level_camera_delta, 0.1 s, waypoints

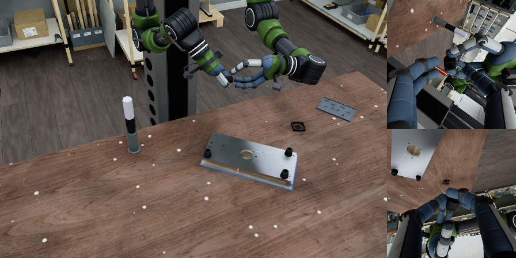R 112 631 912, 52 80 30, -36 -12 93, 8, tips 0 -15 145, 12 0 143, -12 20 146. L 149 617 914, -92 39 6, -39 -87 -31, 40, tips 0 28 145, 12 -28 146, -12 -29 146. Base. Camera 1683, 1 68 73, 100 -2 0

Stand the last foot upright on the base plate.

R500500500500500499492t500507498i500500499m500488495 L487505501500500500484t500494498i500505499m500506499 B500500500
